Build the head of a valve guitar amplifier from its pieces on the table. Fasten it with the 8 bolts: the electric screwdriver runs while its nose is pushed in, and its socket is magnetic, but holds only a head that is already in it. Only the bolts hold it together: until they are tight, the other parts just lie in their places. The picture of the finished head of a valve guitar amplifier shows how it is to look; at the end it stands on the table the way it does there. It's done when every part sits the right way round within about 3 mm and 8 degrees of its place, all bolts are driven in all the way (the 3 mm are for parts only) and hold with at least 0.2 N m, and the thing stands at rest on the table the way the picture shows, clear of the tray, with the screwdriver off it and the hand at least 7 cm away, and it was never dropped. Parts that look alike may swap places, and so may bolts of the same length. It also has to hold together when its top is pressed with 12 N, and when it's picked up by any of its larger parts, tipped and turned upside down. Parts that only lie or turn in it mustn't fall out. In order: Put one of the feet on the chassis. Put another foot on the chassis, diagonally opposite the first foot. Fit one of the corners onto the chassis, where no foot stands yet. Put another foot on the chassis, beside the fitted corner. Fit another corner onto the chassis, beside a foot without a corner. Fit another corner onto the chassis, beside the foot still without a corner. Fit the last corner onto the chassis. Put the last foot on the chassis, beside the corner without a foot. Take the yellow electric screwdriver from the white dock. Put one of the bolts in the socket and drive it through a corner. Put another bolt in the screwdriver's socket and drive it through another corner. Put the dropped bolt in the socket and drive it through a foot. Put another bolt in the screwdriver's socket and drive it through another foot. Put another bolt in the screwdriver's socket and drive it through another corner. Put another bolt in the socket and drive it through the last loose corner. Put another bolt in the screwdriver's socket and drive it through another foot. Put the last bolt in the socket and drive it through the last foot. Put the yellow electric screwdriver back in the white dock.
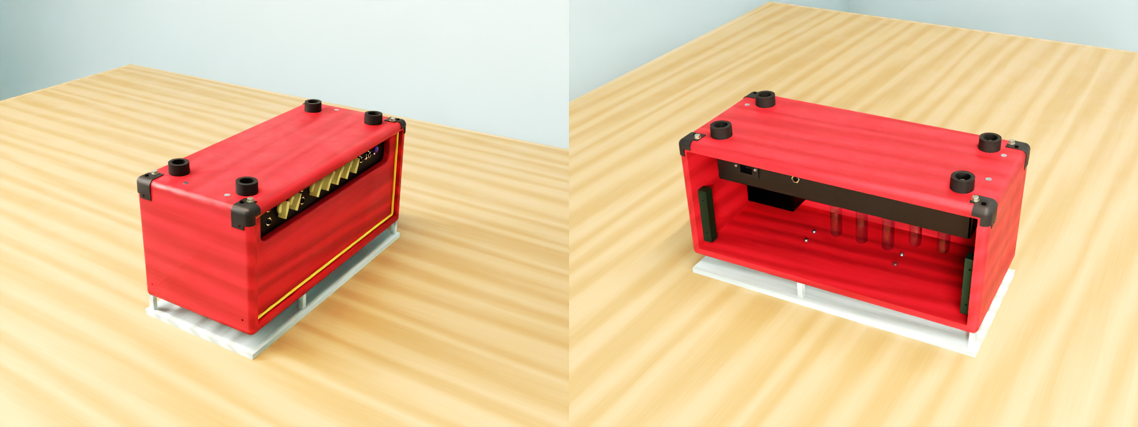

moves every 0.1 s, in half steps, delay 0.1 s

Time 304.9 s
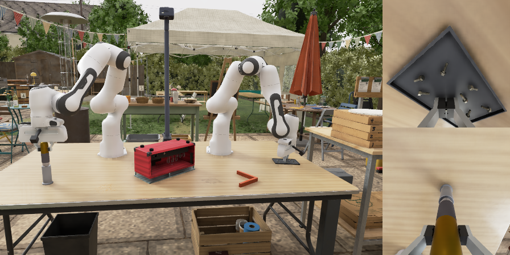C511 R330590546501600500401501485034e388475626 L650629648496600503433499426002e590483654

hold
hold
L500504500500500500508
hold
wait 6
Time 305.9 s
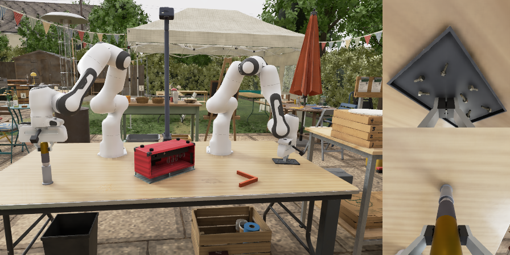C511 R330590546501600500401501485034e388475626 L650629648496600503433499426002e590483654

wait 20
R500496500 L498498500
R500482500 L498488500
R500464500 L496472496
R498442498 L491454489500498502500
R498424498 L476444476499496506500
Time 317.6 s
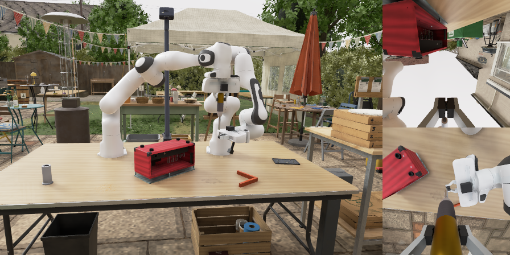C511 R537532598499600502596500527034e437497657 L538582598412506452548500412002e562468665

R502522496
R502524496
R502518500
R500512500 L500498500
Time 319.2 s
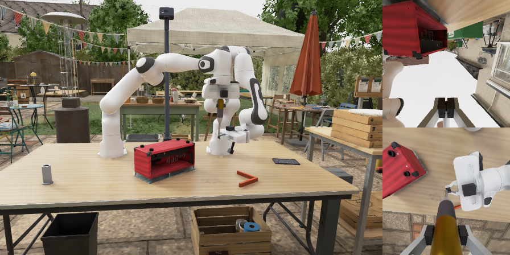C511 R538540597499600502596500527034e437497659 L538582598412507452548500412003e561468665

hold
R500510504
hold
R500508502
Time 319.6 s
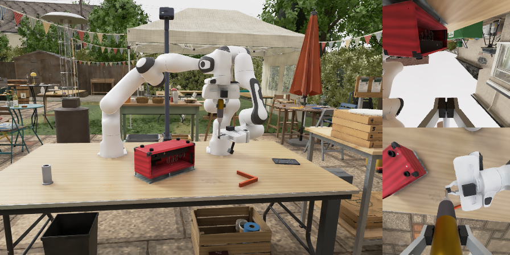C511 R538540597499600502596500527034e437497660 L538582598412507452548500412002e561468665

hold
R500504500
R500500500
R500500500
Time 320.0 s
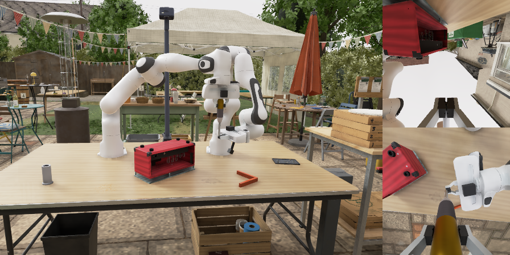C511 R538540597499600502596500527034e437497660 L538582598412507452548500412002e561468665

hold
hold
hold
hold
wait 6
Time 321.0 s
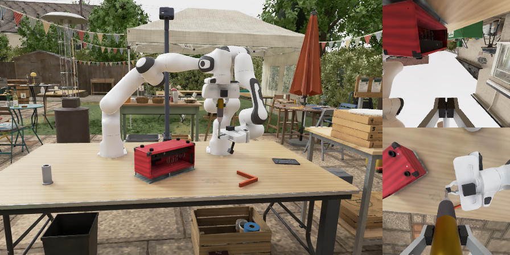C511 R538540597499600502596500527034e437497659 L538582598412507452548500412002e561468665

R500508502
R498510502
R500510504
hold
R500510502
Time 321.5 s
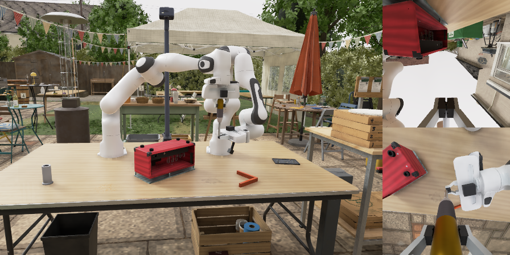C511 R537540598499600502596500527034e437497660 L538582598412507452548500412002e561468665

hold
R500508500
R500508500
hold
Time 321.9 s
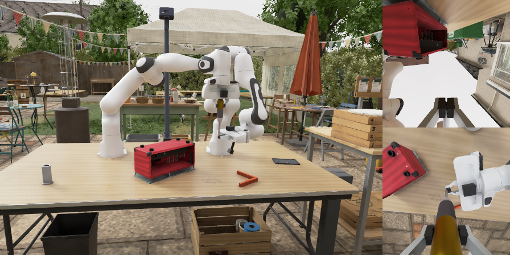C511 R538540598499600502596500527034e437497660 L538582598412507452548500412002e561468665

R500510502
R500508504
hold
R500508502
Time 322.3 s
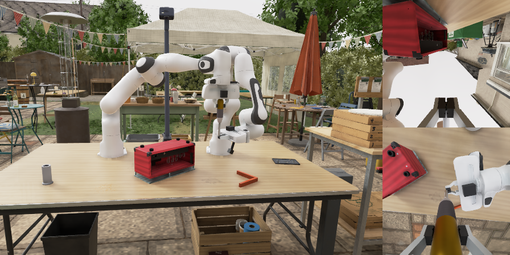C511 R538540598499600502596500527034e437497660 L538582598412507452548500412002e561468665

R500510500
R500506500
R502500500
R502498500
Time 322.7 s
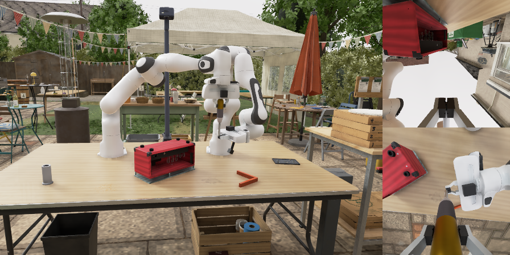C511 R538540597499600502596500527034e437497660 L538582598412507452548500412002e561468665

hold
hold
hold
hold
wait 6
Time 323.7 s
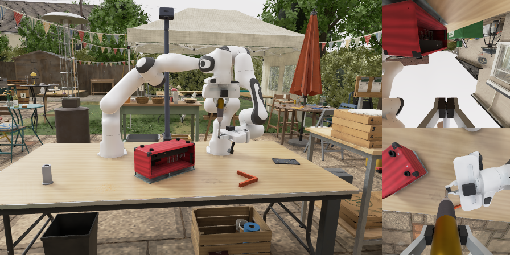C511 R538539597499600502596501527034e437497659 L538582598412507452548500412002e561468665

R500494502
R500482502
R500472502
R500470500
R500478500 L500502500
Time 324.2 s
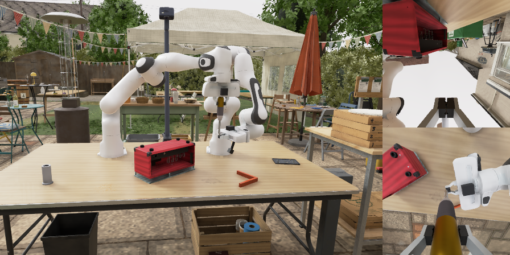C511 R538537598499600502596500527034e437497658 L538581598412506452548500412002e561468666

R500486500
R500492500
R500494500
hold
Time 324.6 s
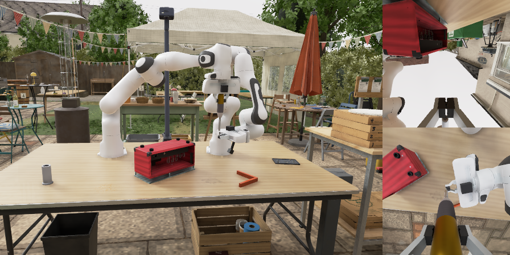C511 R538533598499600502596500527034e437497657 L538582598412506452548500412002e562468665

hold
hold
hold
hold
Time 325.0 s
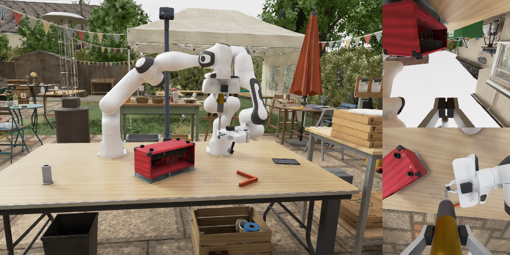C511 R538533598499600502596500527034e437497657 L538582598412506452548500412002e561468665

hold
hold
hold
R500500500
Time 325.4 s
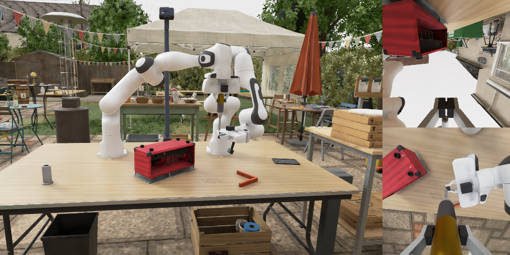C511 R538533598499600502596500527034e437497657 L538582598412506452548500412002e561468665

R498502500
R498506498
R500508498
R500512498
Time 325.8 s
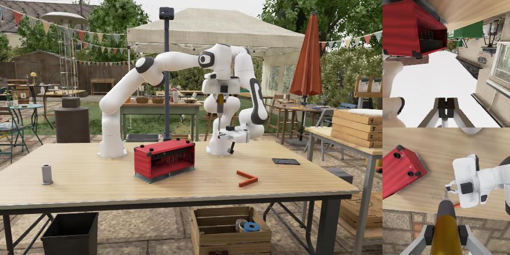C511 R538534598499600502596500527034e437497657 L538582598412506452548500412002e561468665

R500512500
R500512500
R500516500
R500518502
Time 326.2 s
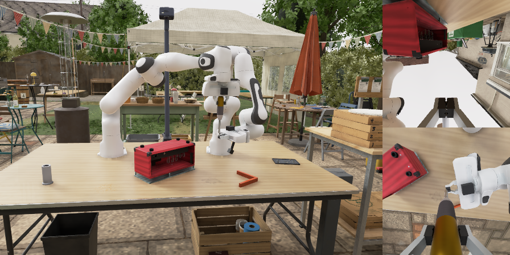C511 R538537598499600502596500527034e437497658 L538582598412506452548500412002e561468665

R500514502
R500508502 L500498500
R500508500
R500508500
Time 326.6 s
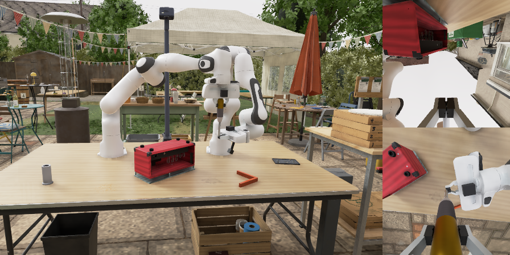C511 R538540598499600502596500527034e437497660 L538582598412507452548500412002e562468665

hold
hold
hold
hold
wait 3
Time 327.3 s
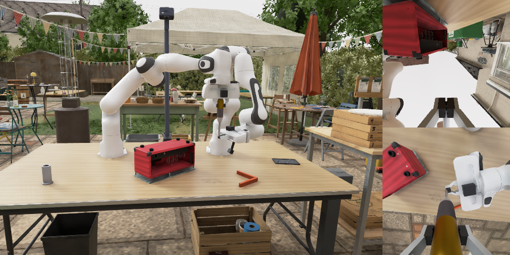C511 R538540597499600502596500527034e437497659 L538582598412507452548500412002e561468665

R498508502
hold
R500504500
R500502500
R500500500
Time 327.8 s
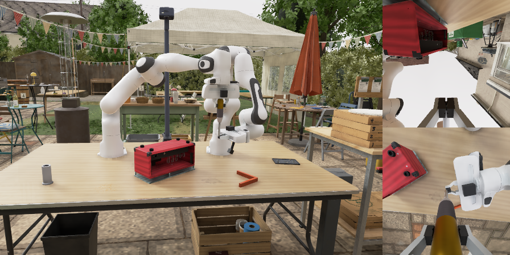C511 R537540597499600502596500527034e437497660 L538582598412507452548500412002e561468665

hold
hold
hold
hold
hold
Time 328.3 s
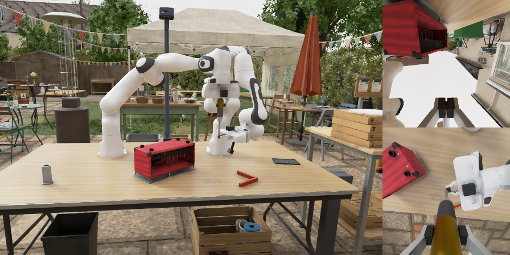C511 R538539597499600502596500527034e437497659 L538582598412507452548500412002e561468666

hold
hold
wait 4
R500504500
R500508500
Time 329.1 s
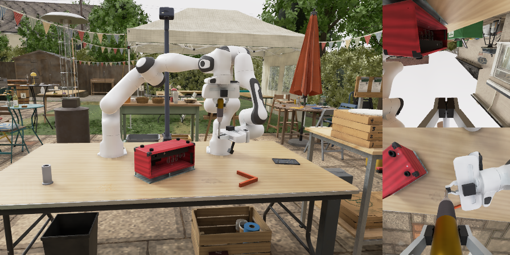C511 R538539597499600502596500527034e437497659 L538582598412507452548500412002e561468665

R500510500
R500510502
hold
hold
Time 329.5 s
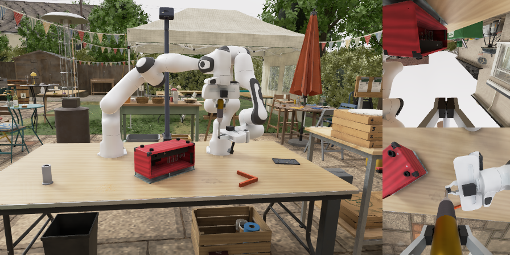C511 R537540597499600502596500527034e437497660 L538582598412507452548500412002e561468665

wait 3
R502506502
hold
R500508502
R500508500
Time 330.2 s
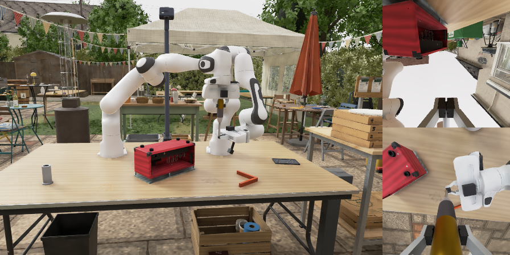C511 R538540598499600502596501527034e437497660 L538582598412507452548500412002e561468665

hold
R500502500
R500498500
R500498500
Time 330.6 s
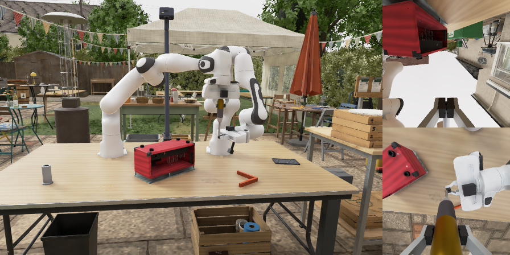C511 R538540597499600502596500527034e437497659 L538582598412507452548500412002e561468665

hold
hold
hold
hold
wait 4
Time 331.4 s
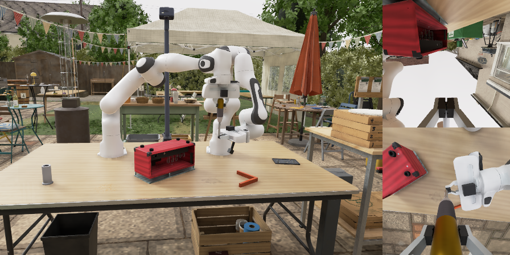C511 R538539597499600502596500527034e437497659 L538582598412507452548500412002e561468665

hold
hold
hold
hold
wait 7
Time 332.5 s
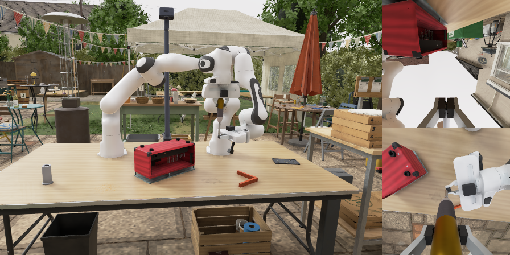C511 R538539597499600502596500527034e437497659 L538582598412507452548500412002e561468665

hold
hold
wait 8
L500500500500500500515
L500500500500500500512
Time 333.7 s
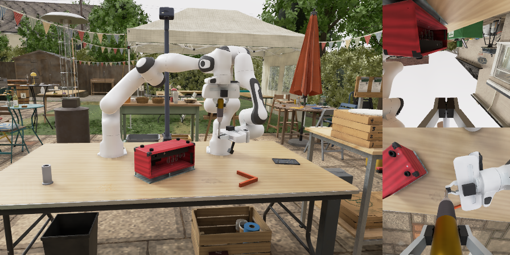C511 R538539597499600502596500527034e437497659 L538582598412507452548500412002e561468665

hold
hold
hold
hold
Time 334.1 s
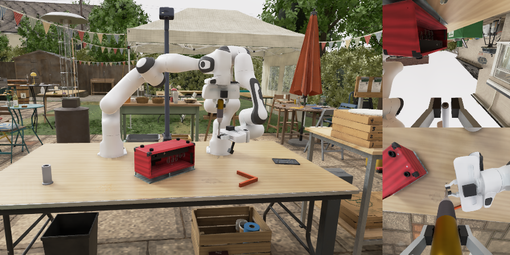C511 R538540597499600502596501527034e437497659 L538582598412507452548500412014e561468666

R500488500 L506500503
R498476500 L515498509
R488466497 L535498515498500498497
R471458493 L556502523498500496508
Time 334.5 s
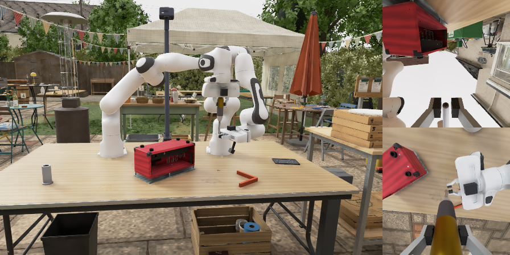C511 R537537597499600502596500527034e437497659 L540581600412507452548500412014e562468666

R445462489 L576510525495502489500
R417478484 L589522519492504477497
R401494481e427430531 L595530513488508461500
R395500482 L598534509483512448500
